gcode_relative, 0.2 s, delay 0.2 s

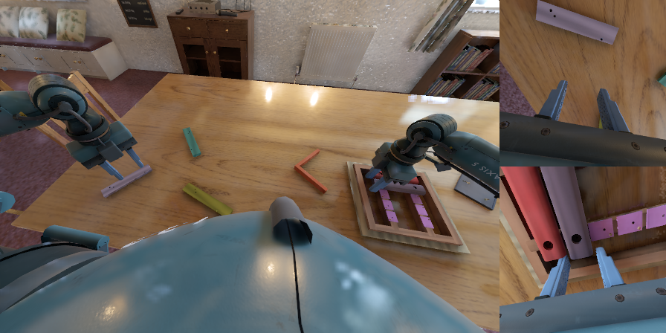R 448 -320 38, 0 2 -100, -100 1 0, 40. L 309 387 121, 0 0 -100, 85 -53 0, 46. Base. Camera 102 13 488, 59 11 -80, 18 -98 0

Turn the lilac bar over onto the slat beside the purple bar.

T1 G91 G1 X0.0 Y0.5 Z2.5
T2 G91 G1 X6.8 Y15.9 Z-8.8 A-0.1 B0.0 C14.7 S45.6
